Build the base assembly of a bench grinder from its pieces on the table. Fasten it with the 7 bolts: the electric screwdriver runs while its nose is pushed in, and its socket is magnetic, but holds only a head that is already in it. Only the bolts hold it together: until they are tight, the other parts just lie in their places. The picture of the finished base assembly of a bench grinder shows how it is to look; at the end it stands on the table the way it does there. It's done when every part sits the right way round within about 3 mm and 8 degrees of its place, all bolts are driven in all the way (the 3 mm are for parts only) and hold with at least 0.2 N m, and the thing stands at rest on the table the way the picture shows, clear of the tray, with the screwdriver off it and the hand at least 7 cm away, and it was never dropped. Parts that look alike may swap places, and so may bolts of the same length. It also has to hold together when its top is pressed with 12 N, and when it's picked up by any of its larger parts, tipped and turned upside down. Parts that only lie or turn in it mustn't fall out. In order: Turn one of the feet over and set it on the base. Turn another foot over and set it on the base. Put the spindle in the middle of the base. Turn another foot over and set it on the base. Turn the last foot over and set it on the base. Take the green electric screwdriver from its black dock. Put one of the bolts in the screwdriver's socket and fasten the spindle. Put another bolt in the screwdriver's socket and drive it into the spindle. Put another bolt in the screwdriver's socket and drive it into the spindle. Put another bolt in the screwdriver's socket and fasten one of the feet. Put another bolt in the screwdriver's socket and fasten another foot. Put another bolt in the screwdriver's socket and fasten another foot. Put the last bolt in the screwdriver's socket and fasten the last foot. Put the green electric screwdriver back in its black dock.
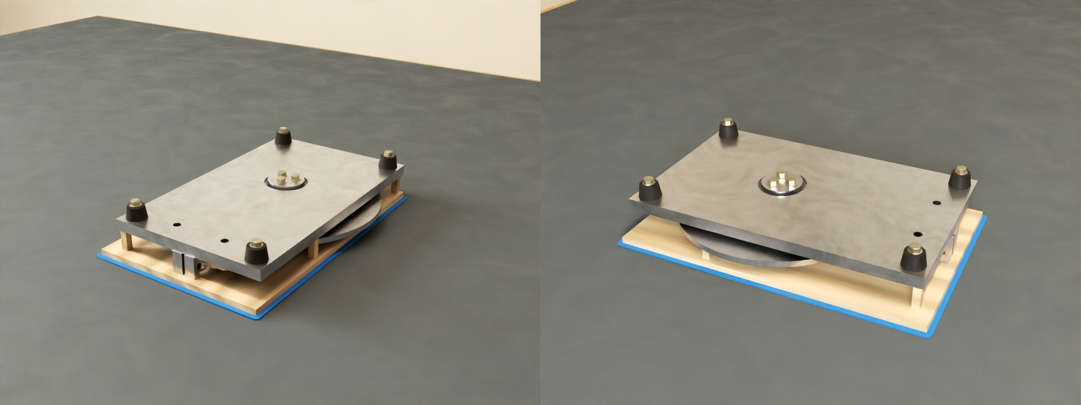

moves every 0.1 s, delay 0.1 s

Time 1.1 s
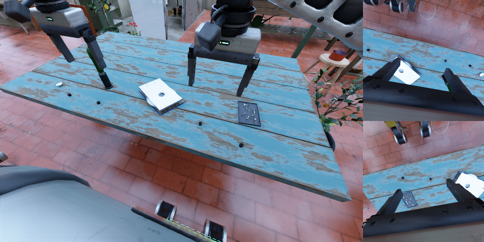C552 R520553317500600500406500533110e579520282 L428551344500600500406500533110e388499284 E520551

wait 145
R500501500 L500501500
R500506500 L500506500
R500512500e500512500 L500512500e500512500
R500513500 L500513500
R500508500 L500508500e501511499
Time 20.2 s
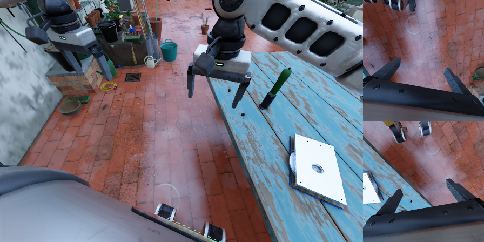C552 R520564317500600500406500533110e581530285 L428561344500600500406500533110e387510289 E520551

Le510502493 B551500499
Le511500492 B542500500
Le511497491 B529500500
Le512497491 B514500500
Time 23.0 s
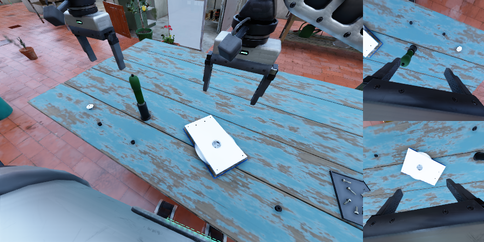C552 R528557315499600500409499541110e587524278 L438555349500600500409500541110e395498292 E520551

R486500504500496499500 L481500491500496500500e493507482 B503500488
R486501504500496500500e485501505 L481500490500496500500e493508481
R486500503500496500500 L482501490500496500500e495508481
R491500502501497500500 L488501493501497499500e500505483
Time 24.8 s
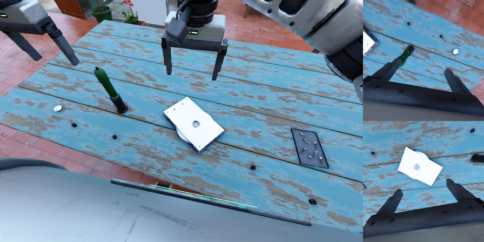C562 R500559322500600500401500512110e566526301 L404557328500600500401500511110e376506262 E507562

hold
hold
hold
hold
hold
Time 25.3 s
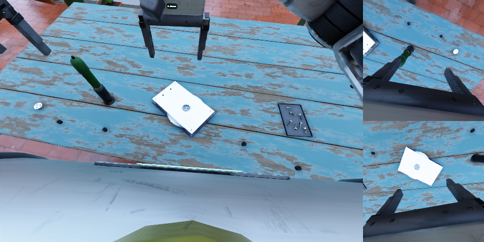C565 R495559323500600500400500506110e562525305 L399557324500600500400500506110e374505257 E504564

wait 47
R500499500 L500499500e500505500
hold
Re498506500 Le501510500
Le502512501
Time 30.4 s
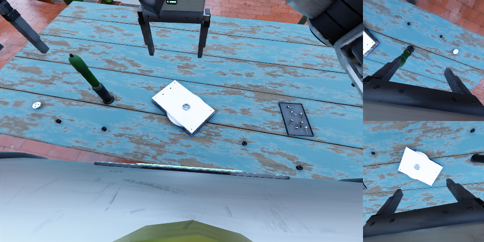C565 R495556323500600500400500506110e562524305 L399554324500600500400500506110e374505257 E504564

hold
R500500500e498505500 L500499500e502507500
L500501500
L500501500
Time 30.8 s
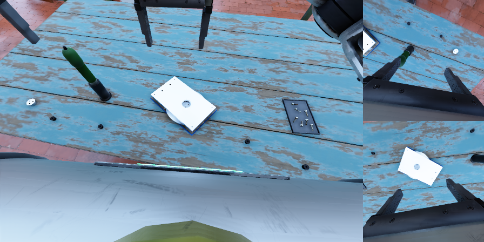C565 R495550323500600500400500506110e561520306 L399548324500600500400500506110e375502257 E504564

hold
hold
hold
hold
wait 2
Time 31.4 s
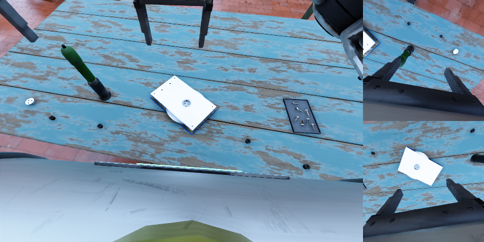C565 R495550323500600500400500506110e561521305 L399548324500600500400500506110e375503257 E504564

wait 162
R501499500500501501496 L499502500
R503498501500503503500e510498499 L498504499500501500500
R508496501500509510480e525495497 L496510496500504500484e495515497
R513493501499518518500e543499492 L492518493500508500500
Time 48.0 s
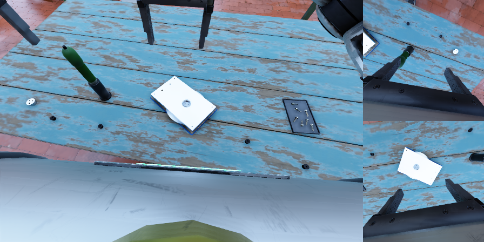C565 R497550323493600500401493513086e566521305 L398551324500600500400500509094e374506256 E504564

R515490502497524524476 L487527489500515500467
R514488502494527529500 L483532486500522500500
R514489502490528531475 L480538484500527500462
R514490502487528532500 L479540484500530500500e495532478
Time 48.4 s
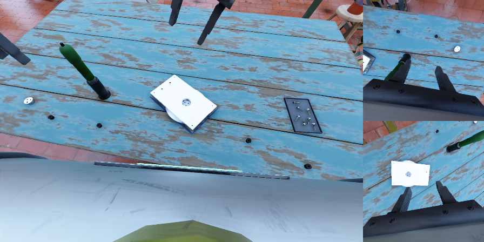C565 R503544324459591502419463546047e583524301 L393561319500600500406500533047e371515252 E504564

R513491502484526532491 L479540484500531500500e497522476
R513491501482523532500e535535467 L479539484500531500500e499515476
R514493501479520532500 L480541484500530501500
R515491502476517532500 L480542485500530501500
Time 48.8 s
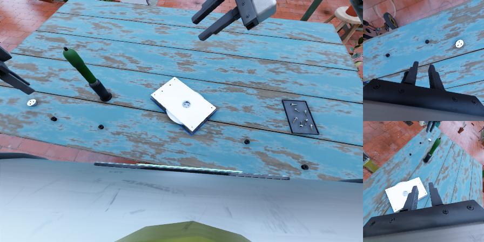C565 R508542325423563505465451580027e601540287 L384580312501600500429500570026e370528242 E504564

R516490502475514533500 L485538488500523500500
R519491503474511533500 L493534494500515500500e500497495
R513492504474508531500 L498525498500509500500
R498493503477504527500 L501515500
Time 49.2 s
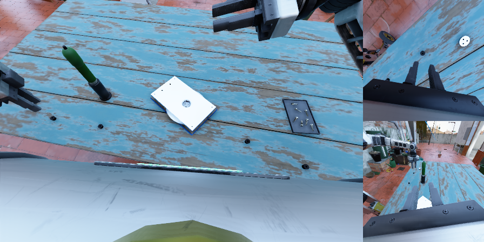C565 R516538326403521506502479598027e610554272 L378596308500600500454500589026e370532237 E504564

R489496502483501519500 L500508500
R489498502492501509500
R493499501
hold
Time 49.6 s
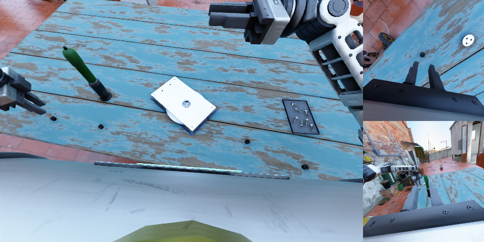C565 R513537327400500507507501600027e607563268 L379599308500600500456500590026e370531237 E504564

hold
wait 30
L500501500
L500505499
L499510497
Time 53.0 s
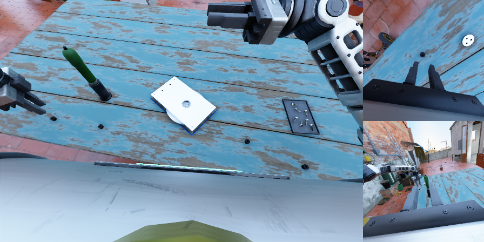C565 R512537327400500507507500600027e606563268 L379600308500600500455500589026e370531237 E504564

L497515496e500496499
L496518495
L496520495
L497519495e499495503
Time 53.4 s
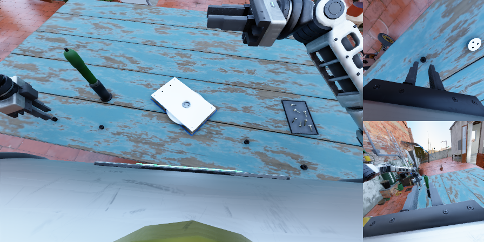C565 R512538327400500507507500600027e606564268 L377609305500600500455500589026e370530238 E504564

L499515498
R500500500 L500511500
L500507500
L500504500
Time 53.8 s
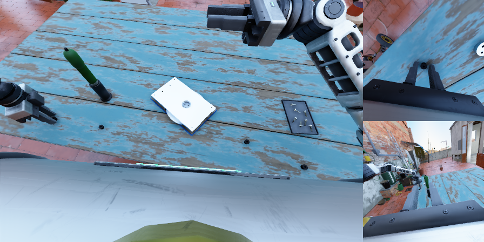C565 R512538327400500507507500600027e606563268 L377614305500600500455500590026e370528240 E504564

hold
hold
L500500500500500500473
hold
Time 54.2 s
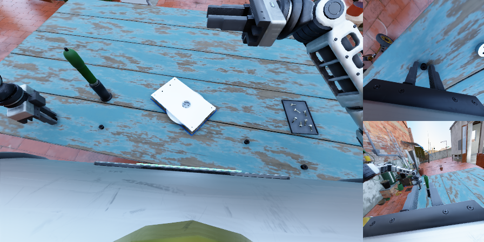C565 R512538327400500507507500600027e606564268 L377614305500600500455500589019e370528240 E504564

hold
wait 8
L500499500
L500495500
L502487500500498499500
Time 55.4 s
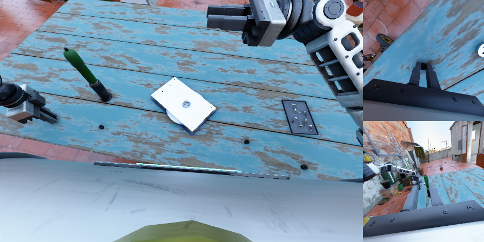C565 R512538327400500507507500600027e606564268 L377613305500600500455500589015e370528240 E504564

L505475500500494497500e500499490
L514467499499489494500
L531467497498484490500
L544470496497480488500
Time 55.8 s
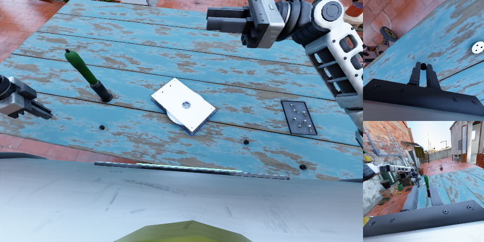C565 R512539327400500507507500600027e606564268 L381603305507600500445504583015e370529236 E504564

L549472495495477486500
L551474495493475485500
L554476495491474483500
L555477496489472482500
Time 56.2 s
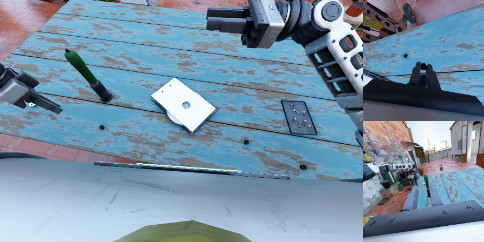C565 R512539327400500507507501600027e606564268 L406590302531595498420527554015e370530234 E504564

L555478497486471482500
L555477498484471481500
L554475501481472480500
L553473504479472480500
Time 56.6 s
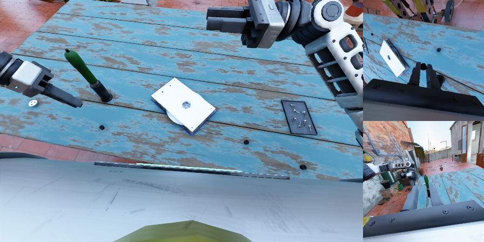C565 R512539327400500507507500600027e606564268 L427581302554584496417554514015e370529236 E504564

L553473507476473481500e500496519
L553473509474475481500
L550473512472477480500
L548472515471479481500
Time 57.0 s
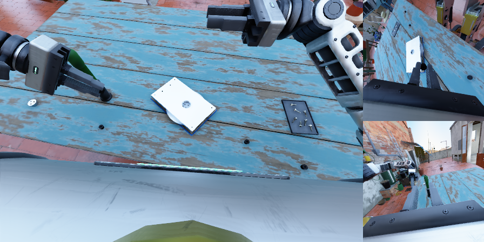C565 R512538327400500507507500600027e606564268 L449568305577564494439570462015e370525245 E504564

L546472518470481482500
L544473519471484483500
L539475518474488485500
L534477518477490487500e510503528
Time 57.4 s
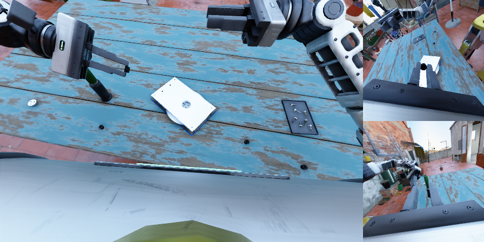C565 R512538327400500507507500600027e606564268 L468557312592539493470556422015e373521259 E504564

Re499501501 L532479517479492488500
L532479517480494489500
L532479516480495489500
L536478518479496489500
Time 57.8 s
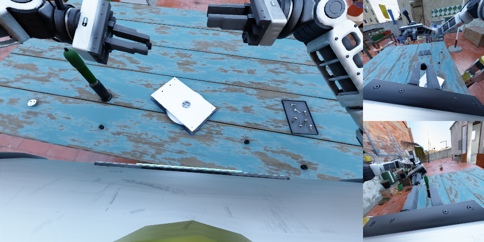C565 R512538327400500507507500600027e606564268 L484546320598518493488528405015e379528274 E504564

L541475521479497489500
L542480517482498490500e527527530
L539487510486498492500e525526524
L527493504492499495500
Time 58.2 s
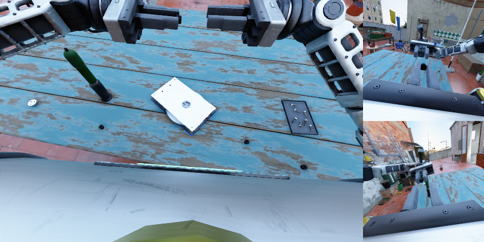C565 R512538327400500507507500600027e606564268 L500538326600503493493505400015e387537284 E504564

L515498501497499498500e510509508
L506499500
hold
hold
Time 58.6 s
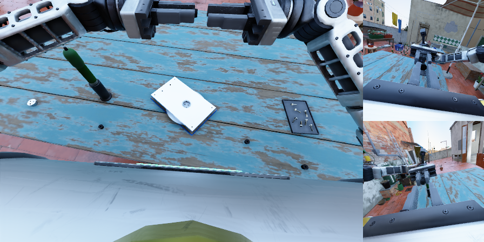C565 R512537327400500507507500600027e606563268 L506536327600500494494500400015e392541289 E504564

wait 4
R498500500
R495499500
R491499501
R488499501
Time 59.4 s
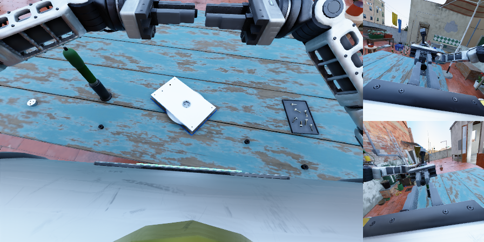C565 R510537327400500507507500600027e605564269 L506536327600500494494500400015e392541289 E504564

R488498501
R491498500
R495500500
hold
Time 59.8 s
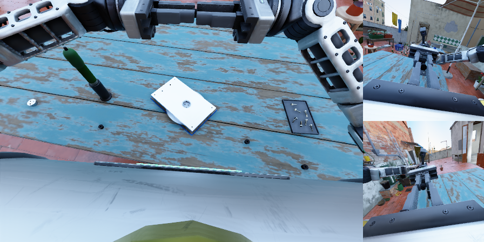C565 R507536327400500507507500600027e604564271 L506536327600500494494500400015e392541289 E504564

hold
R500500500500500500473
hold
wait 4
R500500500
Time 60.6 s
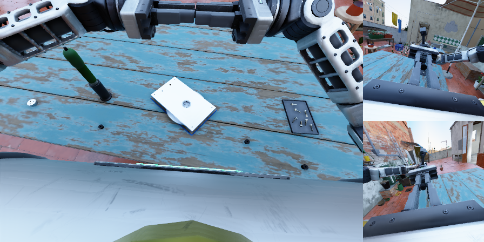C565 R506537327400500507507500600014e603564272 L506536327600500494494500400015e392541289 E504564

hold
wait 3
L500500500500501500500
hold
hold
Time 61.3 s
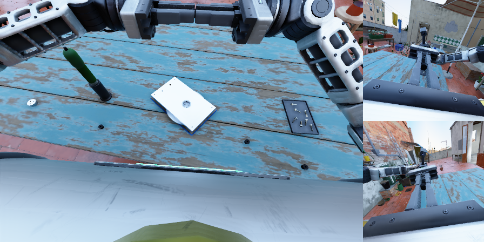C565 R506537327400500507507500600013e603564271 L506536327600500494494500400015e392541289 E504564

L500500500500500500515
L500500500500500500512
L500500500
hold
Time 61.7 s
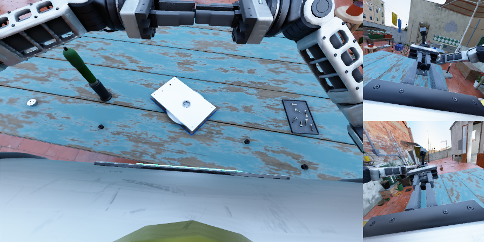C565 R506537327400500507507500600013e603564271 L506536327600500494494500400027e392541289 E504564

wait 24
R503500500 L497500500
R507500500 L492500500e497503494
R517501500503499495500 L479501501505500503500e490504487
R527505499507499489500 L466505500512501507500e484502481
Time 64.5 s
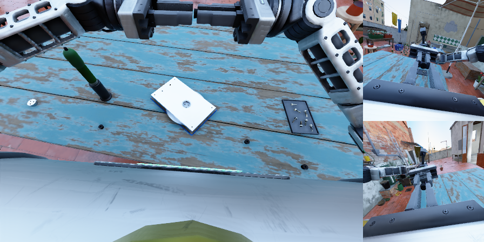C565 R508537327400500507507501600013e604564271 L504537327600500494494500400027e392542288 E504564

R526521494512498479500 L459515494521502511500e481502475
R518539489517496469500 L458527488528504515500
R511548487519492464500 L460535484533507519500
R507549487519489462500 L462538482536510521500
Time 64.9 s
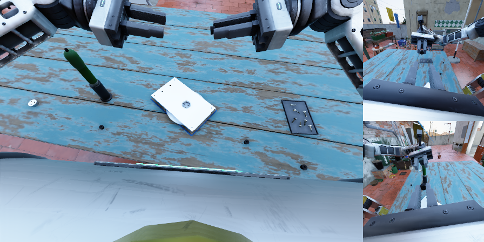C565 R517547325404528506501482598013e611556268 L488544325598517494489527404027e384543277 E504564

R506547488517486462500 L463538482537514522500
R507544489516484462500 L463537482536518522500
R509544489513482463500 L464536484534521522500
R510545488511480463500 L464535485532524523500
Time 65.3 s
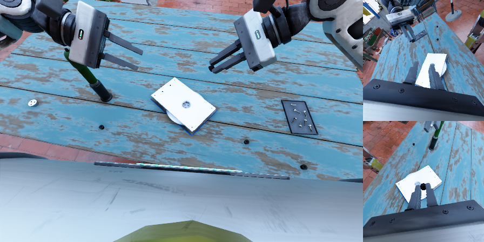C565 R521567319433574504465465587013e610549274 L471560317586551494457564436027e376536266 E504564

R512547488508478463500 L463533485530527523500
R512546488505478465500 L463532485527529523500
R510541492502482472500 L462532484524531523500
R506535496500488480500 L461532483522533523500
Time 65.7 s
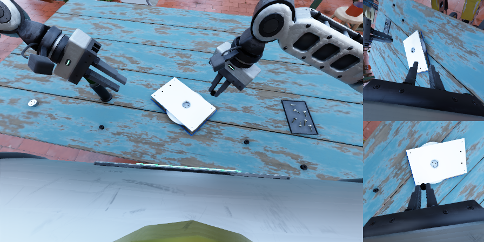C565 R525587314481598501426485565013e601547285 L456575310561579496421560491027e373532260 E504564

R503524499500494490500 L460533483518534523500
R500513499500498497500 L459533483515535523500
R500505499 L458534482511534522500
L458535482508532521500
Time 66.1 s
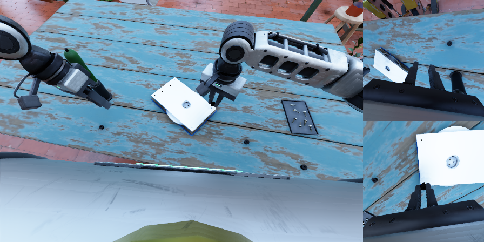C565 R527598313500600500417500556013e595550289 L438589303528596498416525548027e371529253 E504564

R499500500 L468535487504526517500
L481534493502519512500
L492526497501511507500
L498514499
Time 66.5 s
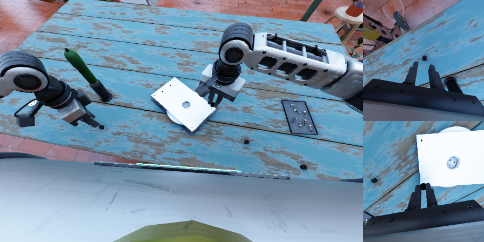C565 R527599313500600500417500556013e595550289 L424604297503600500438502579027e371529251 E504564

L500505500
hold
hold
hold
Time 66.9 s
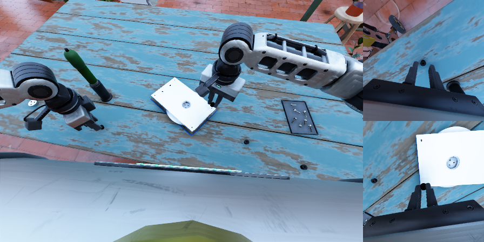C565 R527599313500600500417500556013e595550289 L424608297500600500441500581027e371531252 E504564

hold
hold
hold
hold
hold
hold
L500501500
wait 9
R501501501
R501504502
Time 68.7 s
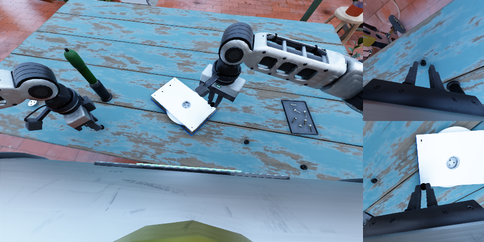C565 R527599313500600500417500556013e595550289 L424608297500600500441500581027e371531252 E504564

R502509502e501500500
R503515503
R503516504
R502512503
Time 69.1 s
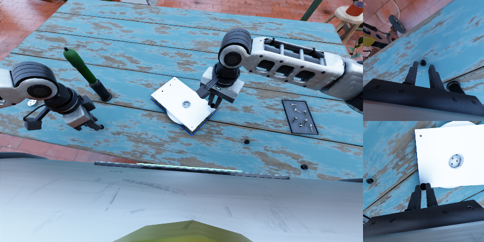C565 R528604315500600500417500556013e595551288 L424608297500600500441500581027e371531252 E504564

R501507501
R500504500 L500500500
hold
R500502500
R500502500500500500514
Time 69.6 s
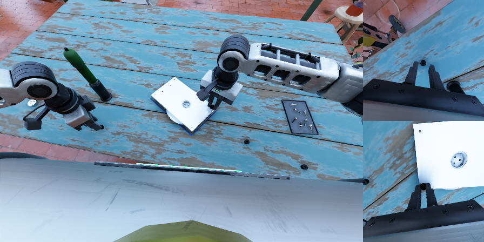C565 R528606315500600500417500556013e595551288 L424608297500600500441500581027e371531252 E504564

hold
hold
hold
hold
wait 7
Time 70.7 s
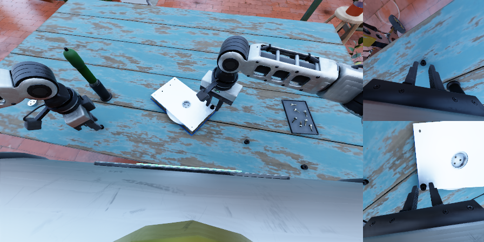C565 R528606315500600500417500556027e595552287 L424608297500600500441500581027e371531252 E504564

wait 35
R500498500 L500503500
R500494500 L501507501
R499484500500502503500 L501510501
R498472500500506509500 L501513501
R496460502500512518500 L501511500
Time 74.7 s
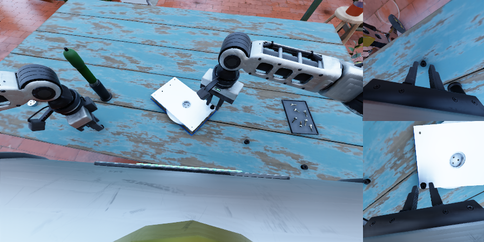C565 R528603315498600500418498557027e596551287 L424610297500600500441500581027e372532253 E504564

R492453506498518528500 L501507500
R490451509495521534500 L501503500
R488452511493522536500e525499473 L500501500500500500473
R489453512490521537500
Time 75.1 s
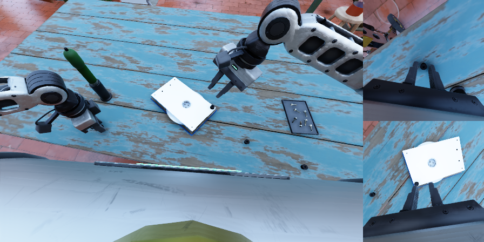C565 R524581318456590502445471578027e609548277 L425614297500600500441500581027e372534254 E504564

R491452511487519538500
R493451510484516539500
R495450510482514539500
R496447511480511538500
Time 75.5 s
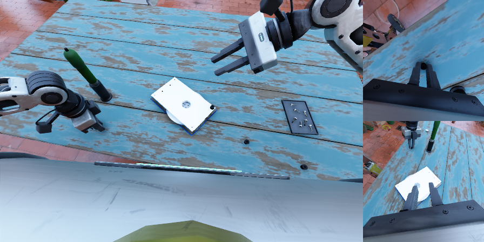C565 R521563322419559505482468593027e613551269 L424614297500600500441500581015e372534254 E504564

R495443511480508538500
R489453510483505532500
R481470507487503523500
R481486504492501514500
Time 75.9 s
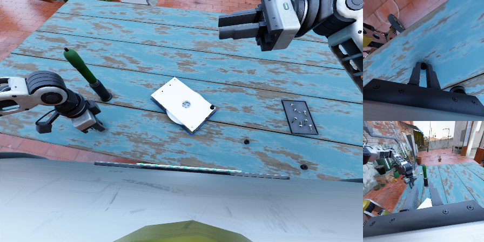C565 R517539326401508506506495600027e610560267 L424614297500600500441500581015e372534254 E504564

R486496502
R493500501
hold
hold
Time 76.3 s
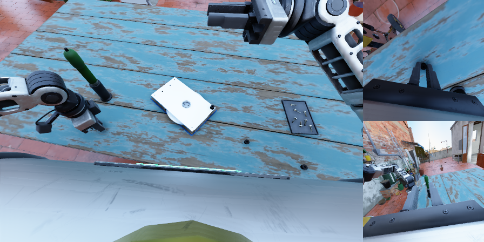C565 R512537327400500507507500600027e607562269 L424614297500600500441500581015e372534254 E504564

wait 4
L500498500
L501494500
L502482501500496498500
L505469502499491494500
